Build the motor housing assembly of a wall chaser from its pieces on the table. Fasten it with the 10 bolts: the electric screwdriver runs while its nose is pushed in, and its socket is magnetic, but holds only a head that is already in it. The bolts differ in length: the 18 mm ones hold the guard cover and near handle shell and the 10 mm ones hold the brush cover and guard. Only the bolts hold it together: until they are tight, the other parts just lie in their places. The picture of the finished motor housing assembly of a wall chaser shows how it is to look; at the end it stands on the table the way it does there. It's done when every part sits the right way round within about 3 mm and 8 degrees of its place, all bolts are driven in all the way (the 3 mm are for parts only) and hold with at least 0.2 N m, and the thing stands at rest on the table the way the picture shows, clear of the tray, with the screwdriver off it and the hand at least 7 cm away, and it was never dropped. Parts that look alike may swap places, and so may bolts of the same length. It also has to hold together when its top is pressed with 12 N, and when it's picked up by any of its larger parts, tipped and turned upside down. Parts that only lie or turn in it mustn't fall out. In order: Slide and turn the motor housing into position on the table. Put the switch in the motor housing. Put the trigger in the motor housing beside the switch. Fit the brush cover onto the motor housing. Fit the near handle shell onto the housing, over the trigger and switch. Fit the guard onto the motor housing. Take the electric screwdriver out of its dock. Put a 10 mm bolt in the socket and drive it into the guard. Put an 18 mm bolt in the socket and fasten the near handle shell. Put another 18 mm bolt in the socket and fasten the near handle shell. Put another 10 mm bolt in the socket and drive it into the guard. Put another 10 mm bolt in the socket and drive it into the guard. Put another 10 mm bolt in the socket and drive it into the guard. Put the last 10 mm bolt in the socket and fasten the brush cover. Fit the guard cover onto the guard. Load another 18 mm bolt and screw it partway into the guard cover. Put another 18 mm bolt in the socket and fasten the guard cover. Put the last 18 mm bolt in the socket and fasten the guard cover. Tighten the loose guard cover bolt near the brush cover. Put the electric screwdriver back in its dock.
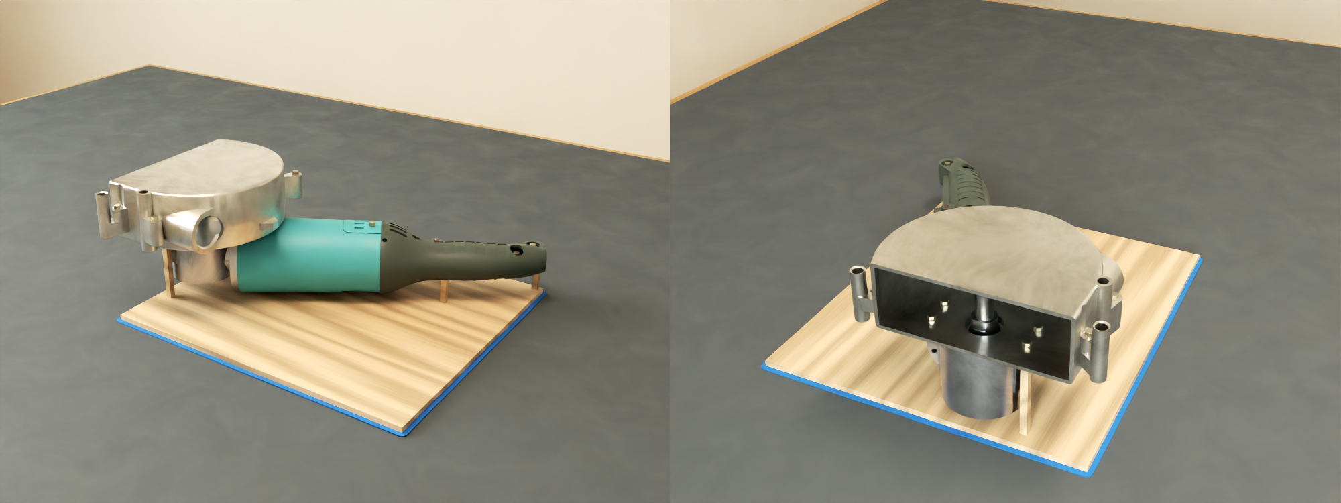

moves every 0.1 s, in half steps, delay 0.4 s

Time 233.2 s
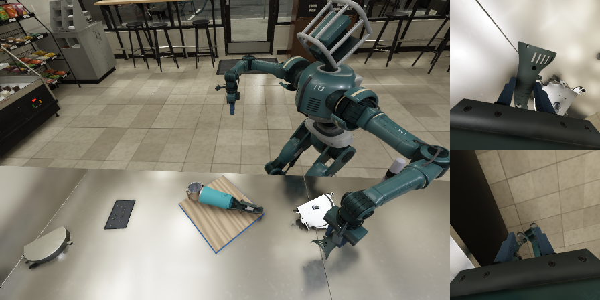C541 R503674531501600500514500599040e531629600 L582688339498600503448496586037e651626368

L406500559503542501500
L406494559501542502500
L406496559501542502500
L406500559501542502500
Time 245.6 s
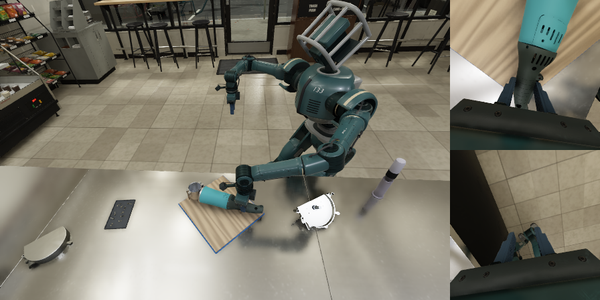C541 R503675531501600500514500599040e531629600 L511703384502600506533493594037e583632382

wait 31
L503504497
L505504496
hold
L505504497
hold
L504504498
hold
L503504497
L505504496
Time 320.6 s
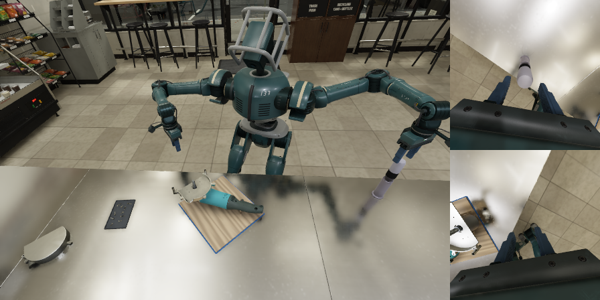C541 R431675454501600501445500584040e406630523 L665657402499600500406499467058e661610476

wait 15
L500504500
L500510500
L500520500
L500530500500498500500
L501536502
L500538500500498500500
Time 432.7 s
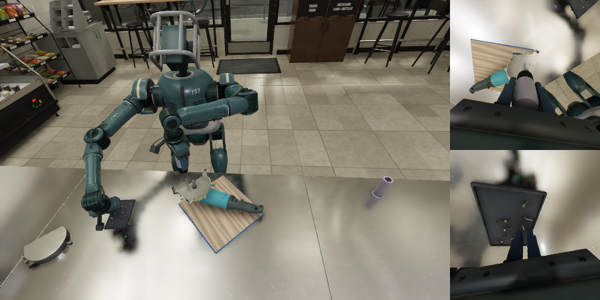C541 R360711389483590539408500461010e350644438 L450652400500600500444500583038e516605435

L500502500
R500502500500500500497 L500502500
hold
R498502501500500500497
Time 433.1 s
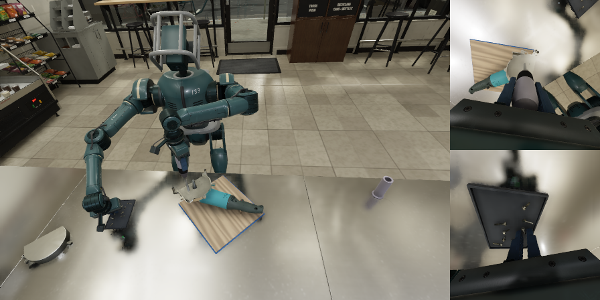C541 R360713389483590539408500461010e350645438 L449653400500600500444500583038e516605435

R498502501
hold
hold
R498502501500500500497
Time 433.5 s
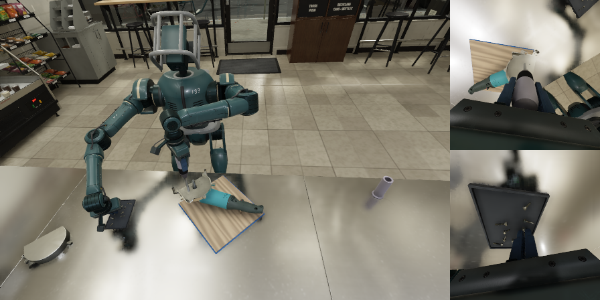C541 R360713389483590539408500461002e350645438 L450654400500600500444500583038e516606435

hold
hold
R498502501501502502504 Le499520494
hold
R500502500
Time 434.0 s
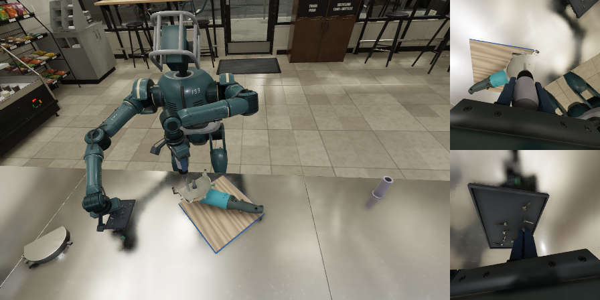C541 R360713389484591539408500461002e350645438 L449654400500600500444500583038e516606435

hold
hold
hold
hold
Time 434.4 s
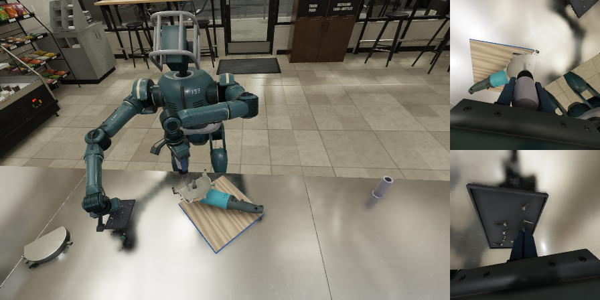C541 R360713389483590540407500462002e350645438 L449654400500600500444500583038e516608434

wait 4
L500498500
L502500499
R500498500 L503504501
R500490500 L501510502
R500476500499498498500 L501512502
R505462502497496495500 L500512500
R514450507500492487500 L500514500
R525438511500486476500
R541438517498478461500
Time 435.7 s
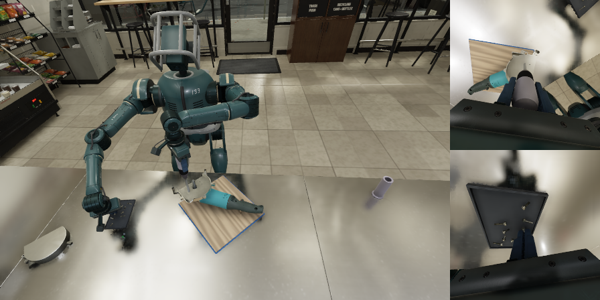C541 R360712389483590540408499462002e350645438 L450655400499600500444500583038e517609434

R554444522497472451500 L500510500
R567452526494466443500 L500510500502500499500
R575462529490464441500
R580472531485464439500
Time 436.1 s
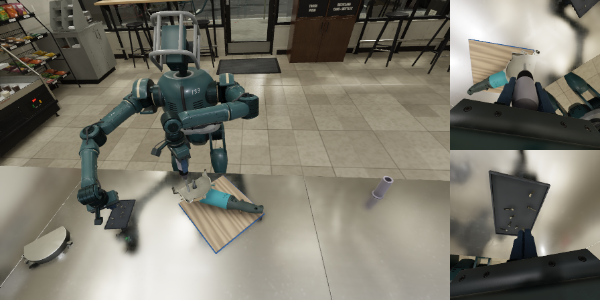C541 R363702391490592538411508456002e345640440 L450656400500600499444500583038e516609434

R583478532481464438500 L501510502
R584484534475466441500
R586486538472468443500
R586488540468470444500
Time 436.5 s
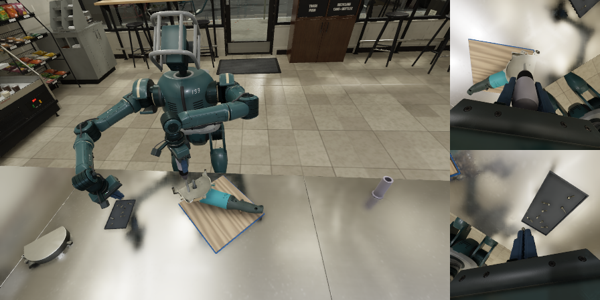C541 R376692396517593534432536436002e337640446 L450656400500600500443500582038e516609434

R586490538463472444500e474526540
R585492536460474446500
R583494532456476448500
R574494528459482455500 L501510502
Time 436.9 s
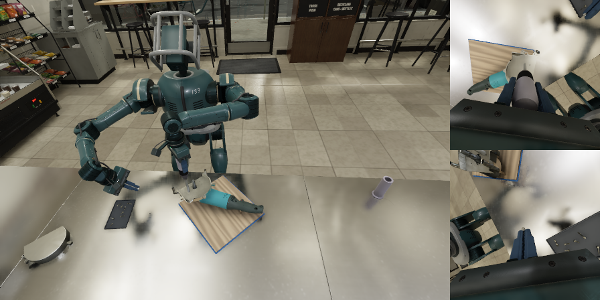C541 R393688403547584527469544416002e330645454 L450656400500600499443500582038e516609434

R564496524463486462500
R545496517472492473500
R526496508484496483500 L500510500
R512498501
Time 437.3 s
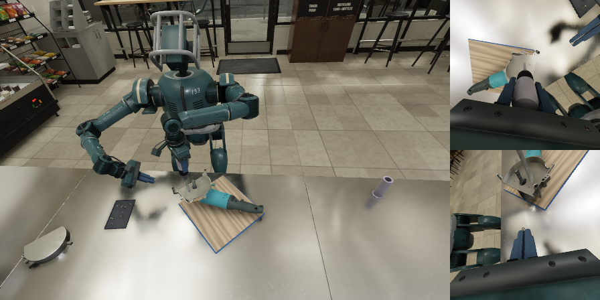C541 R411686411572567517501523403002e326651461 L450656400500600499443500582038e516609434

R504500500498498496500 L501510502
L501510502
hold
L502510499
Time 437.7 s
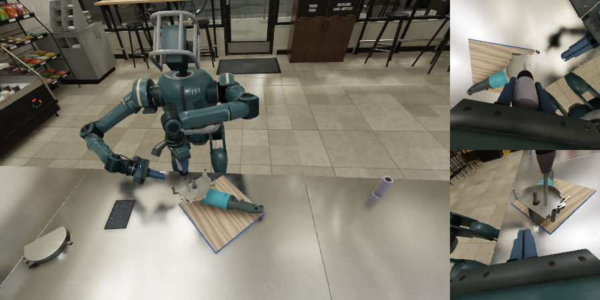C541 R421685415584554510511501401002e325656465 L450656400500600499443500582038e517609434

hold
hold
L501512502
hold
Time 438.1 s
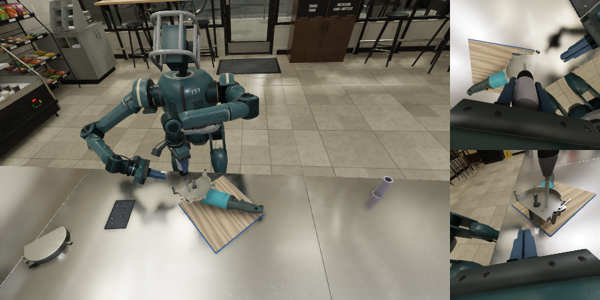C541 R422685415585552510512500401002e325656465 L450656400499600499443500582038e517609434

hold
hold
hold
hold
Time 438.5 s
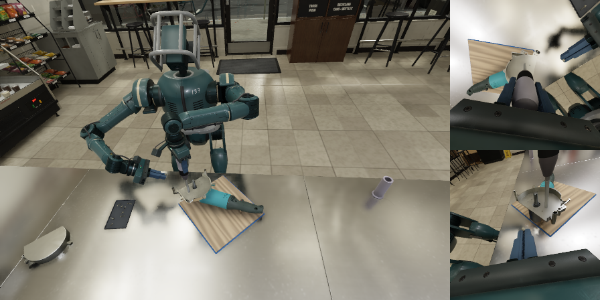C541 R422685415585552510512500401002e325656465 L450656400499600499443500582038e517609434

L500510500
hold
hold
hold
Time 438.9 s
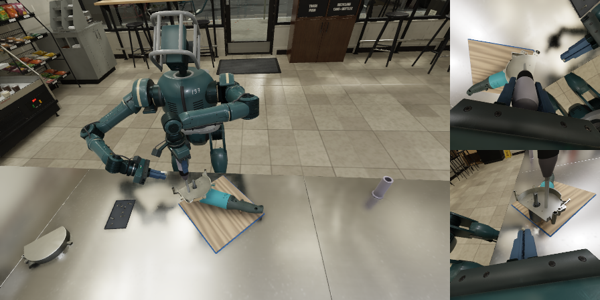C541 R422685415585552510512500401002e325656465 L450657400499600499443500582038e517610434

hold
hold
hold
hold
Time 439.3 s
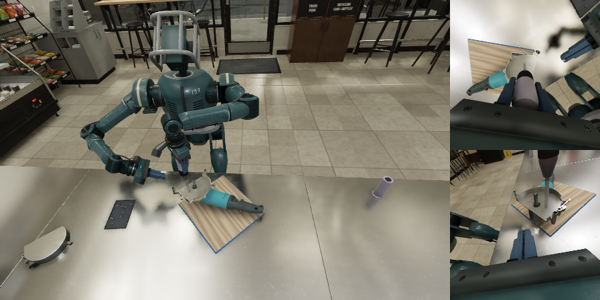C541 R422685415585552510512500401002e325656465 L450657400500600499443500582038e517610434

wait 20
L499506503
L499502503
L499494503
L501482502
L501468502
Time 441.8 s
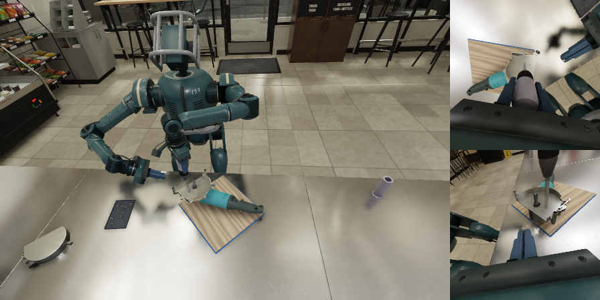C541 R422685415585552510512500401002e325656465 L450657400500600500443500582038e517610434

L501448502
L499450503
L500460500
L500474500
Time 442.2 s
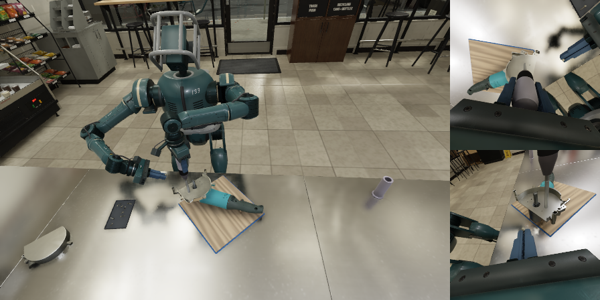C541 R422685415585552510512501401002e325657465 L449655400500600499443500582038e516609434

L500486500
hold
hold
hold
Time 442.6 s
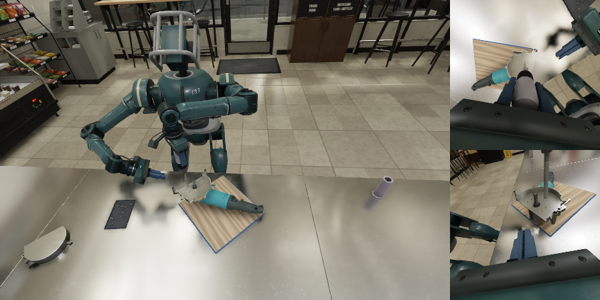C541 R422685415585552510512500401002e325656465 L450646401500600500444500583038e515605435

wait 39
L500496500
L500492500
L496486502
L490474507500496500500
L479464512500492500500
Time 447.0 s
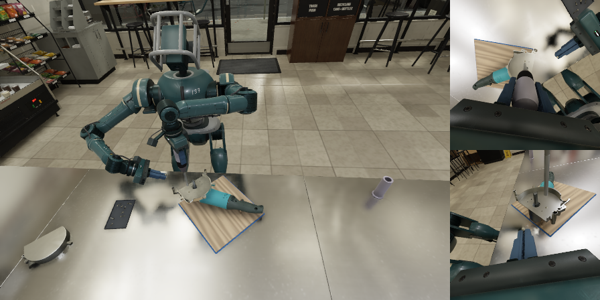C541 R422685415585552510512500401002e325656465 L450645400500600500444500583038e515604435

L463458521500486500500
L448460530500482500500
L436464538498478501500
L429472541500478500500
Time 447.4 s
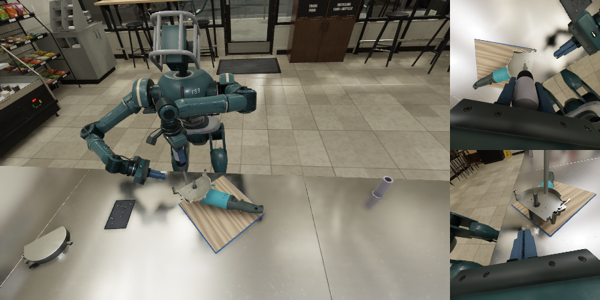C541 R422685415585552510512501401002e325656465 L449642401500600500443500582038e514603435

L428488540500480500500
L437504535500482500500
L453518528500488500500
L467522519500492500500
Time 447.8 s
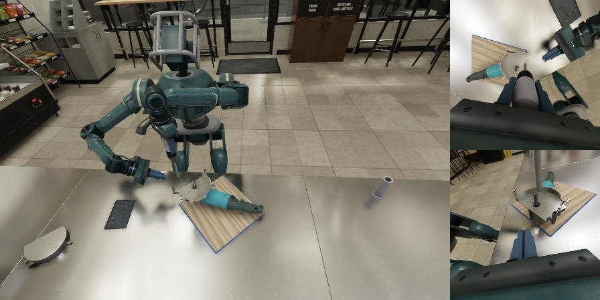C541 R422685415585552510512500401002e325656465 L439634407500600500433500574038e505598436

L481526511
L492520506
L499514503
L500506500
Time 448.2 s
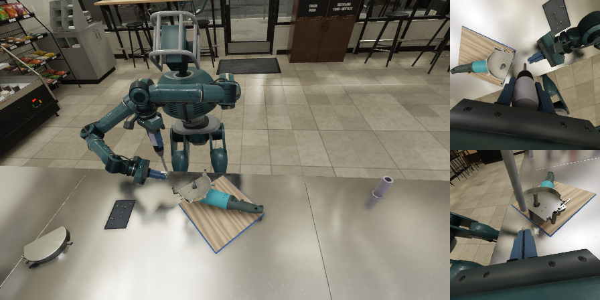C541 R422685415585552510512500401002e325656465 L426635414500600500424500565038e495596437

L500502500
hold
hold
hold
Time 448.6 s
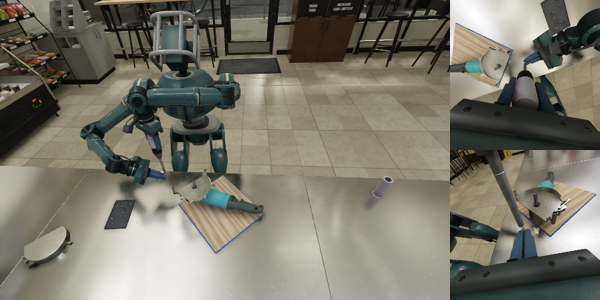C541 R422685415585552510512500401002e325656465 L423639416500600500423500564038e494598437

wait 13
L500498500
hold
hold
hold
hold
hold
hold
hold
hold
hold
hold
L500498500
L499500498
L499502498
L500504500
hold
L500502500
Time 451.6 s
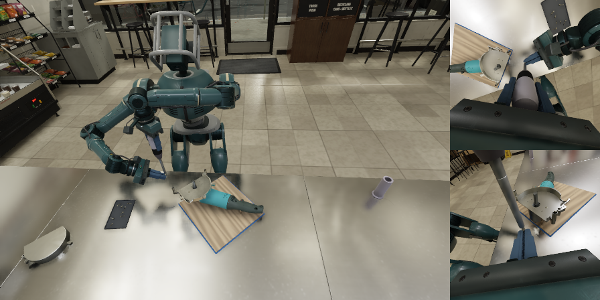C541 R422685415585552510512500401002e325656465 L423640415500600500423500564038e494598436

L500502500
L500502500
L500502500
L500502500
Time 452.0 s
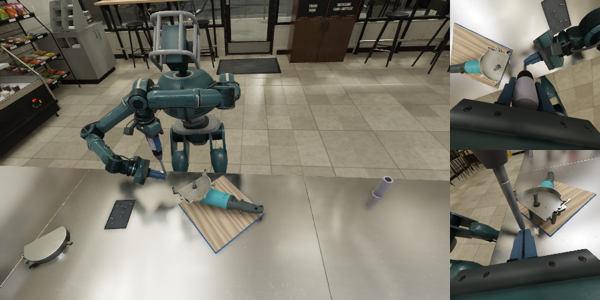C541 R422685415585552510512500401002e325656465 L423641415500600500423500564038e494599436

hold
hold
hold
hold
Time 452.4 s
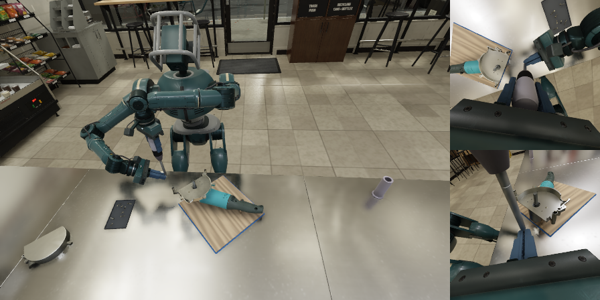C541 R422685415585552510512500401002e325656465 L423642415500600500423500564038e494599436

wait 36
R500500500500500500515
R500500500500500500510
hold
hold
hold
R496498502
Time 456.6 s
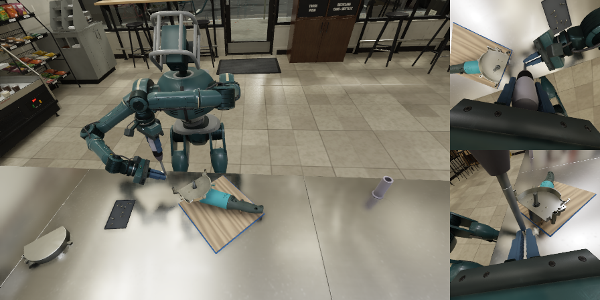C541 R422685415585552510512500401012e325656465 L423642415500600500423500564038e494599436

R491496500
R481490498 L500496500
R470484496 L500492500
R457478493501500506500 L500484500
R444474488502500514500 L500476500
R426476479504502529500 L508468498
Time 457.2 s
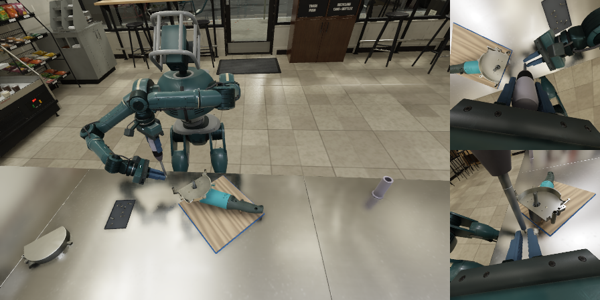C541 R421685415585552510512501401012e325656466 L423642415500600500423500564038e494599436

R415484473506502546500 L517466494
R406494464507504558500 L532468488
R400504455508506569500 L549472482
R399516447506508574500 L568478475
